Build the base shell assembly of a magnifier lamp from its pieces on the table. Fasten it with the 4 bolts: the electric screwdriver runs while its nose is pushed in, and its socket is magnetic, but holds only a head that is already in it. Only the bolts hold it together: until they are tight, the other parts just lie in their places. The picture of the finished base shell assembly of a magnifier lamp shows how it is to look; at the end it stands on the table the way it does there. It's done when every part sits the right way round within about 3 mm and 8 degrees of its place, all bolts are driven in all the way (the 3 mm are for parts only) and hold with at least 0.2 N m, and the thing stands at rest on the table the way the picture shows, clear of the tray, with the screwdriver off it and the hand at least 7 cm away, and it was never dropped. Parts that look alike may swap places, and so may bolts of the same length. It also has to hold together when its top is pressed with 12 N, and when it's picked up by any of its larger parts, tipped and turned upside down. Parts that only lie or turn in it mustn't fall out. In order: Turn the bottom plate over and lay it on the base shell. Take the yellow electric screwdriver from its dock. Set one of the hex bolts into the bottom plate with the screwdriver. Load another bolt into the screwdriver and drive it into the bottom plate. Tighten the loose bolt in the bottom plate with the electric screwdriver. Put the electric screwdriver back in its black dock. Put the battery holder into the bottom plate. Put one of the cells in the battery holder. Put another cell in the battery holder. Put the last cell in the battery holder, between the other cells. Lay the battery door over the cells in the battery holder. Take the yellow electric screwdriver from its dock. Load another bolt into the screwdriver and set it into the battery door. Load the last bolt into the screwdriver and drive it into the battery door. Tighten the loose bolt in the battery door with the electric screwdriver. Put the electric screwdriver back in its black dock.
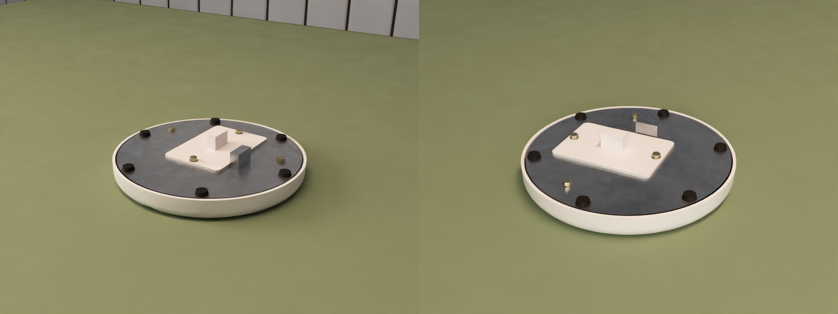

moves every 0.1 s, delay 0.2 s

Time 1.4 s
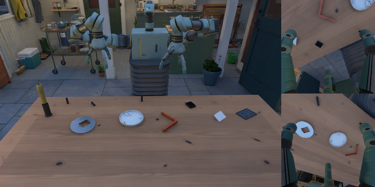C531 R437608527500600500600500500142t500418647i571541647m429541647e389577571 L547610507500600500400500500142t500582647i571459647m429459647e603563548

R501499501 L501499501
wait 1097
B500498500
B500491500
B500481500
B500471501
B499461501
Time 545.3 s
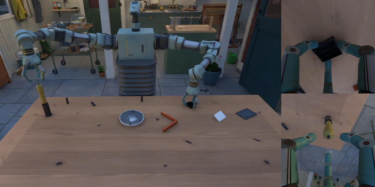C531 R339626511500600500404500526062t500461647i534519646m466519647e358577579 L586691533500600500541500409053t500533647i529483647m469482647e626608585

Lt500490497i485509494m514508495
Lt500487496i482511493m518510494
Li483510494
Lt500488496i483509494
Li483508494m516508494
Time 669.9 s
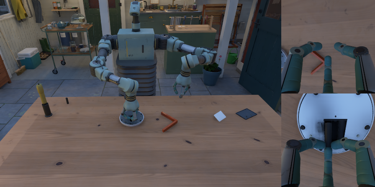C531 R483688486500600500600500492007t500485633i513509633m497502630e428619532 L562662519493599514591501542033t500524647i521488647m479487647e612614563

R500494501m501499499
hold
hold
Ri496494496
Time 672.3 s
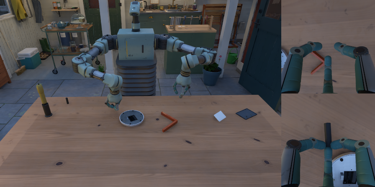C531 R452687515489597523599513493006t500485632i513507632m497502631e400617538 L562662519493599514591501542033t500524647i521488647m479487647e612614563

R499512501
R500507501m500501500
Rt500504497
hold
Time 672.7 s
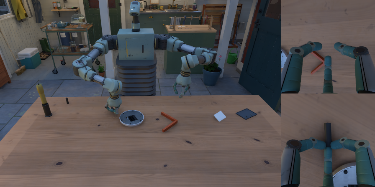C531 R451695516489597523599513493006t500486632i513508632m497502631e399622539 L562662519493599514591501542033t500524647i521488647m479487647e612614563

Rt500504498i496495497m502498498
hold
Rm501499499
Ri495495496
Ri496495497
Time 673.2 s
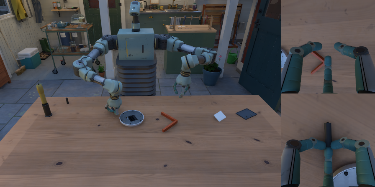C531 R452696516489597523599513493006t500486631i513507632m497502630e400622539 L562662519493599513591501542033t500524647i521488647m479487647e612614563

Rt500502499i498497498
Rt500499500i500500501m499500500
Rt500498500i501501500m498501500
Rt500497500i503502500m497502500
Rt500496500i504502500m496503500
Rt500491500i508504500m486508502
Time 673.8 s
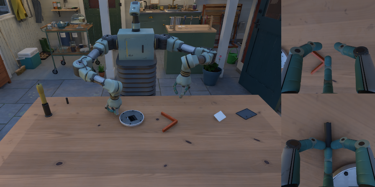C531 R452696516489597523599513493006t500485632i513507632m497502630e400622539 L562662519493599514591501542033t500524647i521488647m479487647e612614563

Rm480511502
Rt500495501m478512503
Rm480511503
Rm484509504
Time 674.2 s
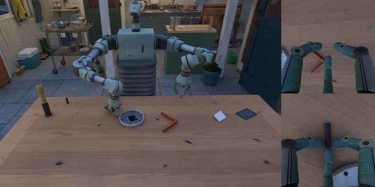C531 R452696516489597523599513493023t500477632i520511632m489507629e399622539 L561662519493599513591501542033t500524647i521488647m479487647e612614563

hold
Rm490505504
R499499500m491504505
R499497500m492504506
R499491499
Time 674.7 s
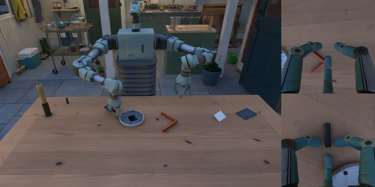C531 R452696516489597523599512493036t500475633i522512632m476514630e399622539 L561662519493599513591501542033t500524647i521488647m479487647e612614563

R499483500m494503506
R499477501m496502504
R499474503m505497500
R499477502m508495497
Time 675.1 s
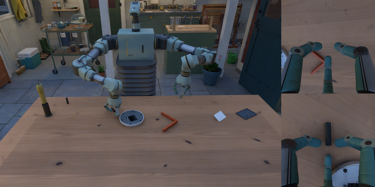C531 R451694516489597523599513493039t500475633i522512632m472516634e399620539 L562662519493599514591501542033t500524647i521488647m479487647e612614563

R499482502m508496496
R499488501
hold
Rm501499500
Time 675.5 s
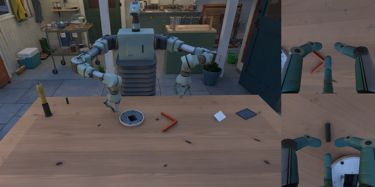C531 R451686516489597523599513493036t500475633i522512632m476514634e398616538 L562662519493599513591501542033t500524647i521488647m479487647e612614563

hold
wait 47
R500497501
R500493501
R500486501
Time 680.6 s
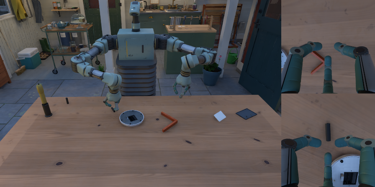C531 R451685516489597523599513493034t500475633i522512632m478512633e398615538 L562662519493599514591501542033t500524647i521488647m479487647e612614563

R500479501
R499477501
R499480502
R499487502
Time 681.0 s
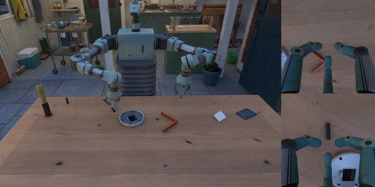C531 R451682516489597523599513493034t500475633i522512632m478512633e398613538 L562662519493599514591501542033t500524647i521488647m479487647e612614563

hold
R500497501
hold
hold
